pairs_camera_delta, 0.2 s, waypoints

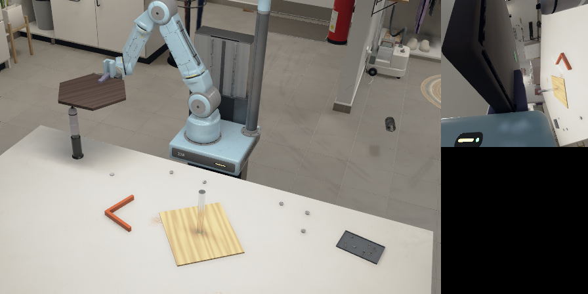R -478 -251 2070, -33 51 -79, -5 83 56, 12. Base. Camera 1266, 6 -83 -56

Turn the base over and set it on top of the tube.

position x=+21 y=+14 z=-21 rotation rx=-0.4 ry=-3.5 rz=-2.1 grip=-12
